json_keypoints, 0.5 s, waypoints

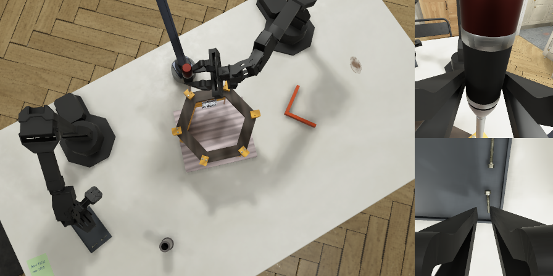R 316 -593 35, 0 0 -100, -96 -27 0, 12. L 152 -48 349, -41 -86 -31, -90 43 0, 30. Camera 515 -192 1414, -16 10 -98, 50 87 0
{"right": {"points": [316.5, -593.5, 154.5, 331.3, -589.1, 34.5, 300.8, -597.8, 34.6]}, "left": {"points": [200.7, 55.4, 386.1, 129.1, -36.8, 349.1, 174.0, -58.4, 349.3]}}

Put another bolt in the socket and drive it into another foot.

{"right": {"points": [316.0, -594.2, 153.3, 330.5, -589.8, 33.2, 300.4, -598.4, 33.4]}, "left": {"points": [200.0, 56.9, 385.5, 130.4, -36.4, 348.5, 171.2, -56.0, 348.7]}}
